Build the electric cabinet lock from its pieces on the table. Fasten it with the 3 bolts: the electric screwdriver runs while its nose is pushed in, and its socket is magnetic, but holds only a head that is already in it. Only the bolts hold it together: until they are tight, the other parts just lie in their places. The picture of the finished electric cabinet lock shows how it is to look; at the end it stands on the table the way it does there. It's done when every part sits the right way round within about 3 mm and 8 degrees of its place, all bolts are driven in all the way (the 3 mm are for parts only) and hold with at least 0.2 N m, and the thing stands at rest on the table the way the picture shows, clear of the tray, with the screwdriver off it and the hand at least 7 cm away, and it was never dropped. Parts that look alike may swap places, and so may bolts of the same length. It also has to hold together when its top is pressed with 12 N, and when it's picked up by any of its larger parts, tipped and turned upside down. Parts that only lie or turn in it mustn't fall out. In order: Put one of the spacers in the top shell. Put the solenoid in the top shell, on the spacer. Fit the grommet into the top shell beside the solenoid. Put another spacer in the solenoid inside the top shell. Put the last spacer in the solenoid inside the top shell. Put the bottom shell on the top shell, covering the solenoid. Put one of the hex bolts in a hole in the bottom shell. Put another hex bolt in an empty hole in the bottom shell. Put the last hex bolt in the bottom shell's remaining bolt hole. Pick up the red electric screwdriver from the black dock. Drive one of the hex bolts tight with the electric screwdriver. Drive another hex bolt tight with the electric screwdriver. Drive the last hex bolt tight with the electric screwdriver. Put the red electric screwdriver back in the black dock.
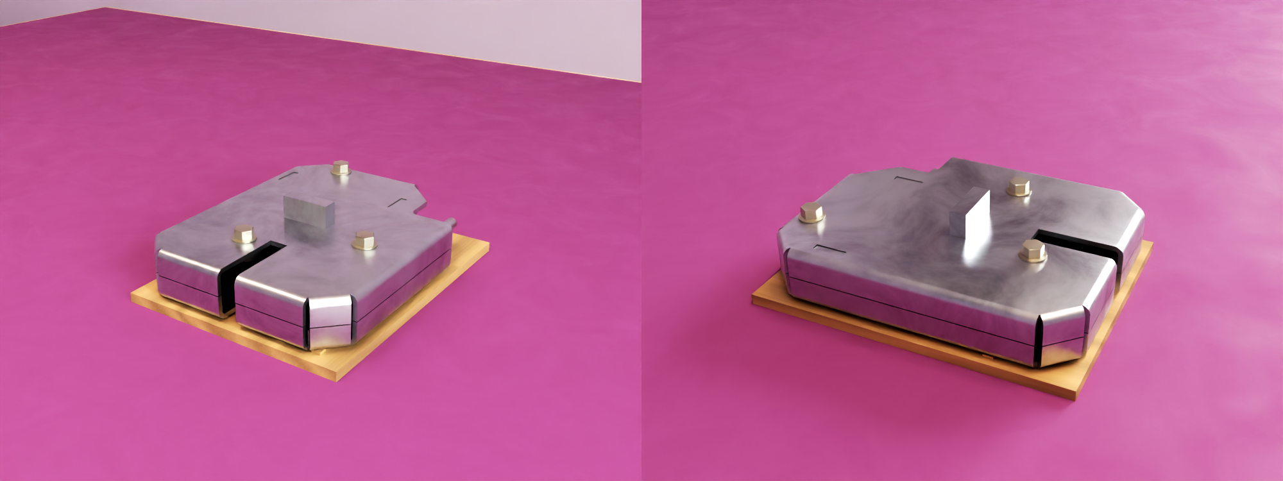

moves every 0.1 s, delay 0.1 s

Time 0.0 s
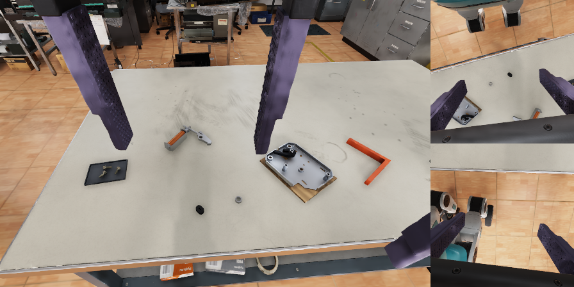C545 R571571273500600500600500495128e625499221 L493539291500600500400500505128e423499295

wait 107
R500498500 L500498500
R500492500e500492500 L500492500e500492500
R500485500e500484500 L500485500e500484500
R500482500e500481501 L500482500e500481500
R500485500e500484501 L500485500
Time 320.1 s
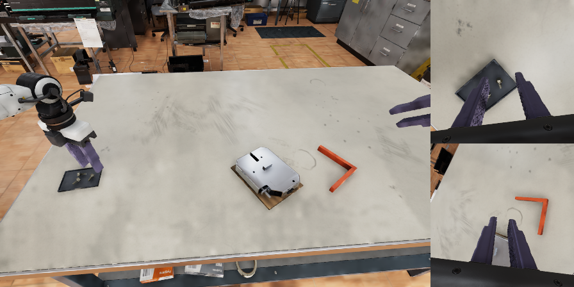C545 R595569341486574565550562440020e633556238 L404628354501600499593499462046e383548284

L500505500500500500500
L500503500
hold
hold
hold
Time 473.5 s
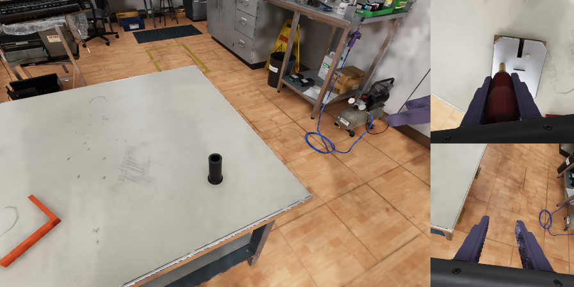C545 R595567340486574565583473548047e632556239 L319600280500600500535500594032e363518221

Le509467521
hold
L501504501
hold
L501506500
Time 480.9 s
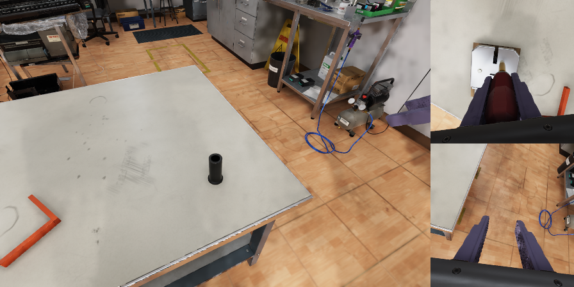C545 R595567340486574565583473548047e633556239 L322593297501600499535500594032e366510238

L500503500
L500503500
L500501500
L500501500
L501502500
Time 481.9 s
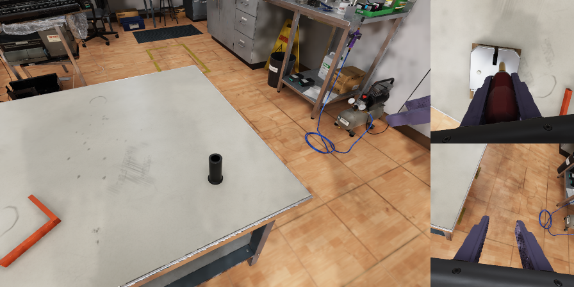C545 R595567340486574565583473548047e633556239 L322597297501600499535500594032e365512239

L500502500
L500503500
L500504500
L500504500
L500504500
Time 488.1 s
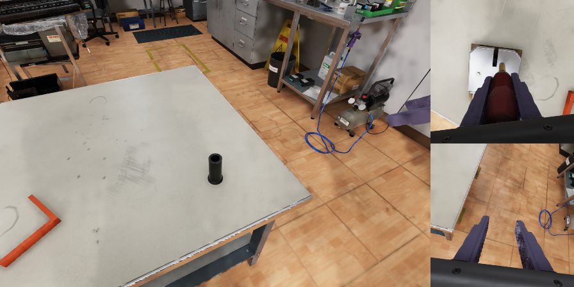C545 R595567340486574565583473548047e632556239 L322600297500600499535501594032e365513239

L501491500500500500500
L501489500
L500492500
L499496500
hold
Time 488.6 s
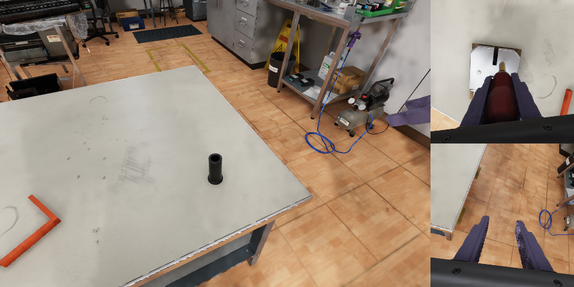C545 R595567340486574565583473548047e633556239 L322597297500600499535501594032e366511238

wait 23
L501497500
L501495500
L500492500
L500491500
L500491500
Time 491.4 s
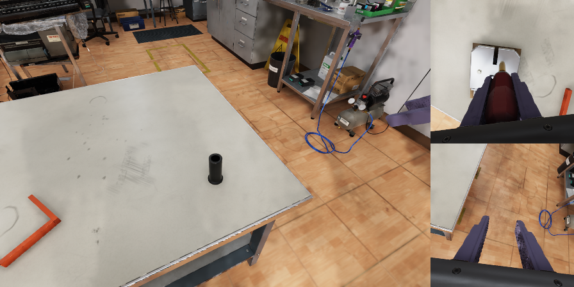C545 R595567340486574565583473548047e633556239 L322595297500600499535501594032e366511238

L500491499
L500492499
L500494500
L500496500
hold
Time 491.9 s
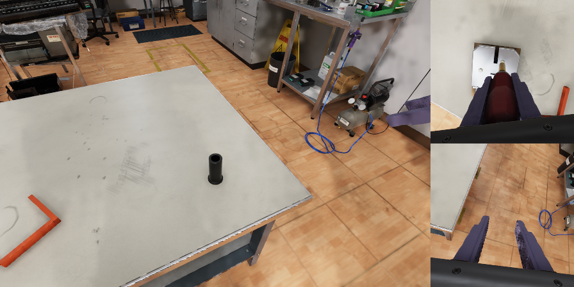C545 R595567340486574565583473548047e633556239 L322591297500600499535501594032e366509238

hold
hold
hold
R502500499 L501499502 B500500496
R505500496500501500500 L504499507500501500500 B500500487
R511500491500502500500 L508498515500503500500 B500500476
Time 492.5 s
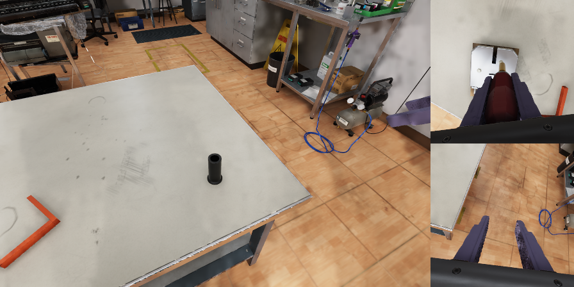C545 R595567340486575565584473548047e633556239 L322592297500600500535500594032e366509238

R517501487500503500500e505492478 L512498522500504501500e503499517 B500500466
R519500485500504500500e500508484 L513498525500504501500 B500500457
R518500485500504500500e494526494 L514498525500504500500 B500500449
R517501486500504500500e491531499 L513498524501504500500 B500500441
R514506486498504500500e491527501 L512499521501504500500e507496518 B500500435
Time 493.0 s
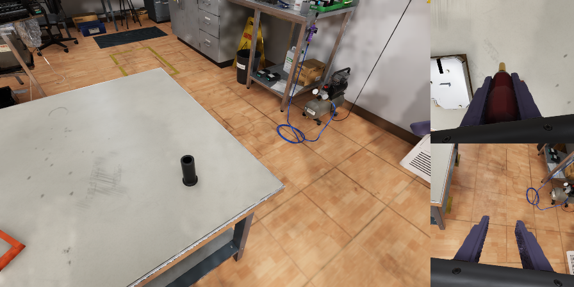C545 R605567332491574567587473542047e632563231 L330592311500600499542501591032e369509249

R505519486494501500500e492522503 L511498519501503500500 B500500430
R499525488493499499500e492519505 L509498516500502500500 B500500426
R497520491494499499500e493514504 L507498512500502500500e505496511 B500500424
R498513493496499499500 L506498508 B500500423
R499507495497500499500 L503498504501501501500 B500500424
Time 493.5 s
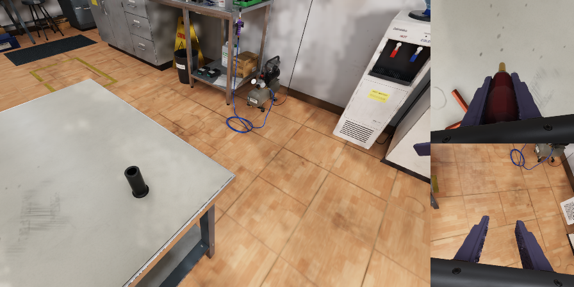C545 R605576326491580560587477544047e628572236 L334592318500600498546501589032e370508252

R500501499 B500500426
R501494503501500500500 L498498497 B500500430
R502488506504501500500 L496498493500499500500 B500500435
R504481508506502500500 L493499488500498500500 B500500442
R504473511507502501500 L491499485501497500500 B500500449
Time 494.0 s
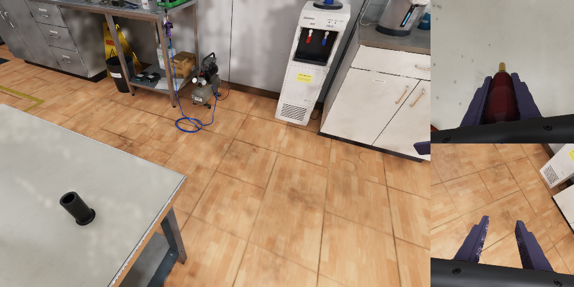C545 R606573327492578562587475542047e628571235 L333591317499600499546501589032e371507252

R497481512505500501500 L490499483501497499500 B500500458
R489495513502497500500e505487505 L488499480500496499500 B500500467
R484500515500496500500e507483504 L487499477500496500500 B500500477
R482500515500496500500e506482507 L487499475500496500500 B500500487
R482499515501495500500e503485509 L487498473500496500500
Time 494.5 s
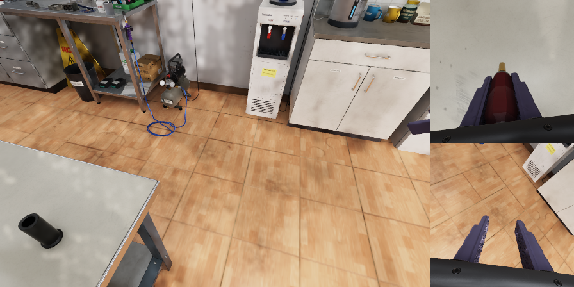C545 R601567335490575566586474544047e631564236 L327591306500600500540500592032e368507246

R483500513501496500500e501489510 L488499475499496500500
R488500509500497500500e501493508 L492499483499497500500e497502488
R494500505e501494503 L496499491
R498500502e504488496 L499498496
hold
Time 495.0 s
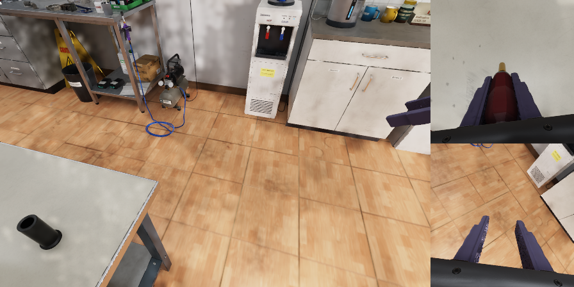C545 R595567340486575565583473548047e632559240 L322592296500600499535501594032e367508239

R500499500
hold
hold
hold
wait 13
L504497500500501500500
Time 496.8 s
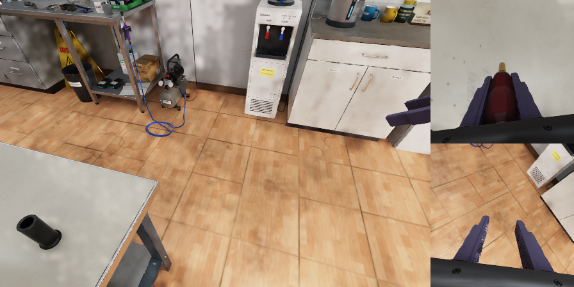C545 R595567340486575565583473548047e633556239 L322591296500600499535501594032e367508239

L509496500500503500500
L515493501500506500500
L522491502500510500500
L531489503500513500500
L538488502500515500500
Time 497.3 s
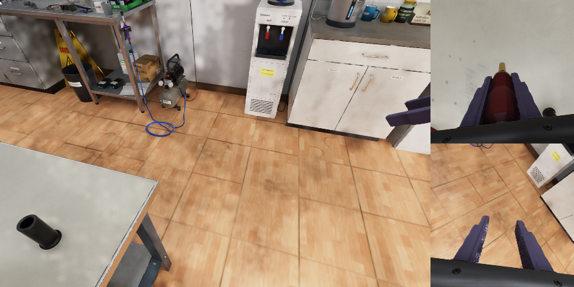C545 R595567340486575565583473548047e633556239 L331589297500600499546501589032e369504236

L542487503500517499500
L544487504500518499500
L545488504500518499500
L545488504500518499500
L544489504500518499500
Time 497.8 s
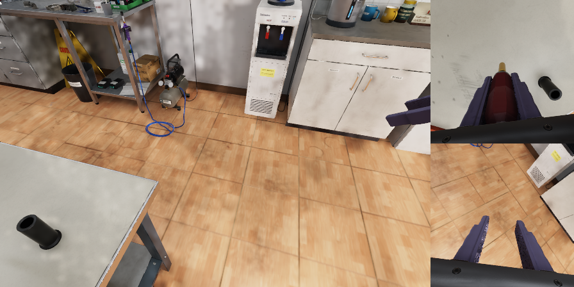C545 R595567340486575565583473548047e632556239 L357582299499600499575501566032e374494229

L544491504500518499500
L545492504500518499500
L545493504500518499500
L544494504500518499500
L542495504500517499500
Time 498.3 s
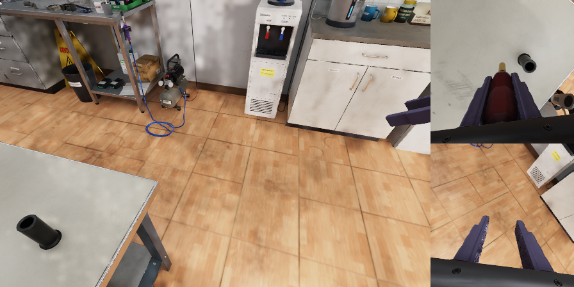C545 R595567340486575565583473548047e632556239 L379579301499600499592501539032e376491229

L536496503500514499500
L529497502500511499500
L521497502500508499500
L514498502500506499500
L507499501
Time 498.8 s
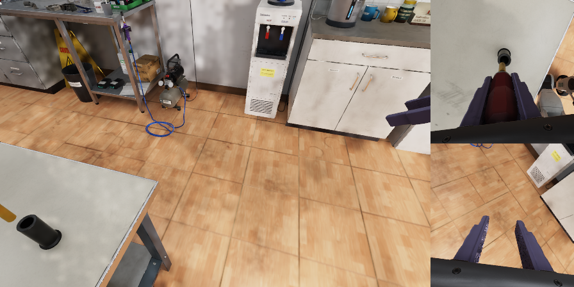C545 R595567340486575565583473548047e632556239 L396577302499600499599501516032e377489233

L502499500
hold
hold
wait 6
L500500501
L500503502
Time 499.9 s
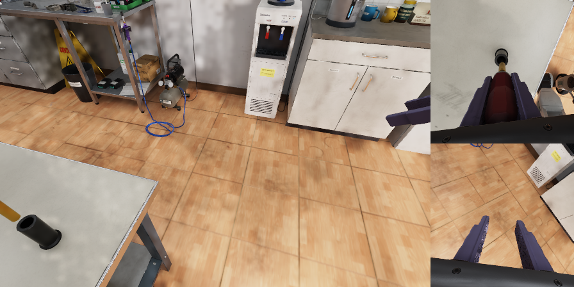C545 R595567340486575565583473548047e633556239 L396577302500600499599500516032e377490233

L500507502
L499510502
L499513502
L500515502
L500517501
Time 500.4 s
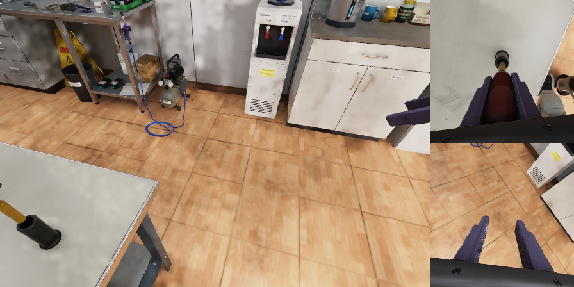C545 R595567340486575565583473548047e632556239 L396582303500600499599500516032e377491236

L501520500
L501524500
L500528500
L500529500
L501527499
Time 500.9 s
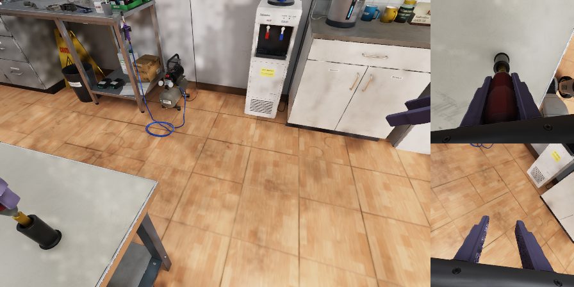C545 R595567340486575565583473548047e632556239 L396596304500600499599500516032e374495241

L501521499
L500515500
L500510500e501501507
L500507501
L500504500
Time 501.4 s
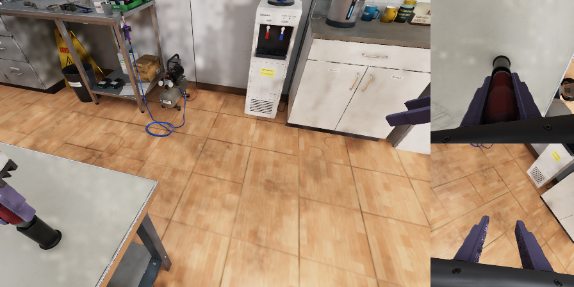C545 R595567340486575565583473548047e633556239 L396607304500600499599500516032e373498246

L501502500
hold
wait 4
L501500501
L501501501500500500514
L501500501
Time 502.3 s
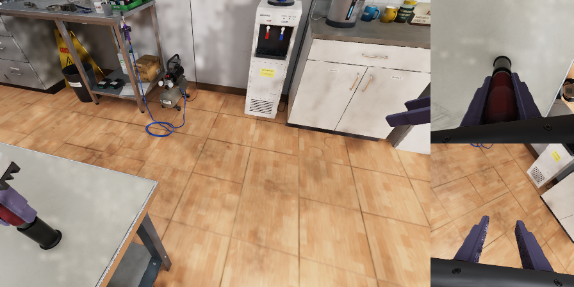C545 R595567340486575565583473548047e633556239 L396608304499600499599501516032e373498247

hold
hold
hold
L500498499
L500494499
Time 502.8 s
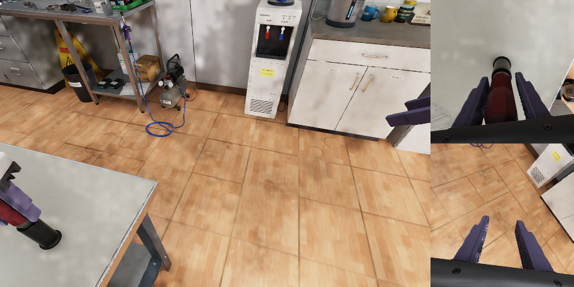C545 R595567340486575565583473548047e632556239 L396608304499600499599501516046e373498247

L500487499
L500479500
L500471500
L500465500
L500461500
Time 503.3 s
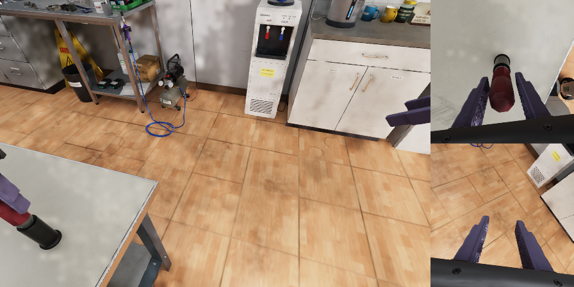C545 R595567340486575565583473548047e632556239 L396595304499600500599501516046e375494240

L500461500
L500464500
L500468500
L500477500
L500485500
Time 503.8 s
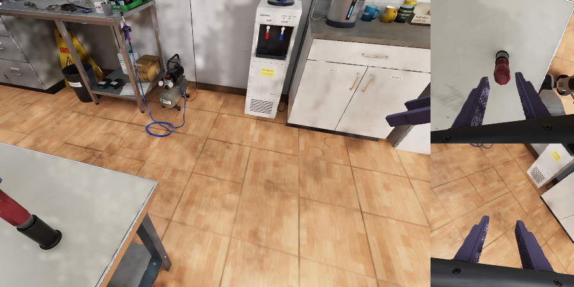C545 R595567340486575565583473548047e632556239 L396577304499600500599501516046e377490235

L500493500
hold
hold
hold
hold
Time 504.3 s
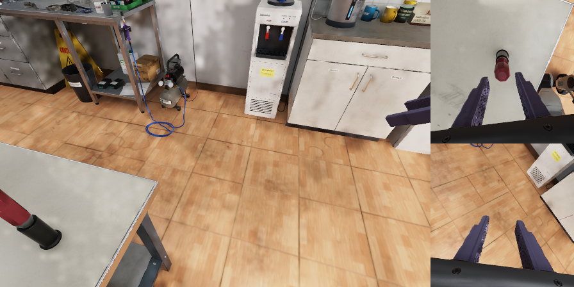C545 R595567340486575565583473548047e632556239 L396574304499600499599501516046e378489234

hold
hold
hold
hold
hold
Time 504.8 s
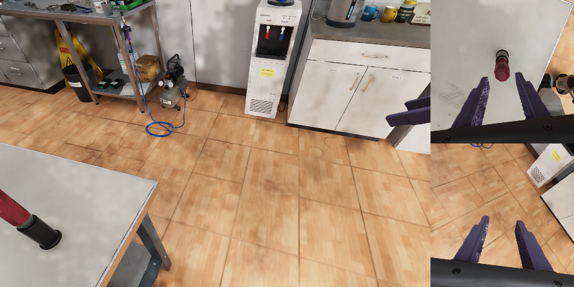C545 R595567340486575565583473548047e632556239 L396574304499600499599501516046e378489234

done
